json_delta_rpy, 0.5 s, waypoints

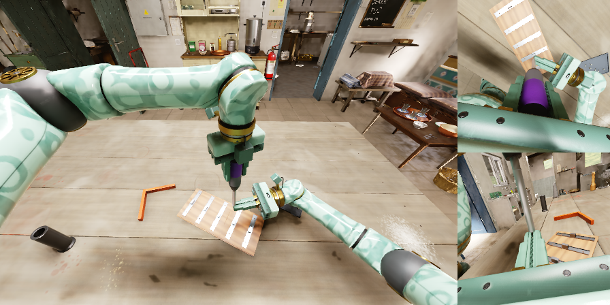R 409 -18 876, -26 96 -1, 96 26 0, 2. L 408 -7 1047, -1 -1 -100, 43 -90 0, 33. Base. Camera 163 2 1344, 73 2 -68, 2 -100 0

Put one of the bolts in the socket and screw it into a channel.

{"right": {"position": {"x": 0.5, "y": 1.5, "z": -6.7}, "rotation": {"roll": 0.4, "pitch": 0.1, "yaw": 0.1}, "grip": 0.03}, "left": {"position": {"x": 0.3, "y": 0.0, "z": -2.0}, "rotation": {"roll": 0.0, "pitch": -0.4, "yaw": 0.0}, "grip": 0.21}, "base": {"forward": 0.0, "left": -0.1, "turn_left": 0.0}}
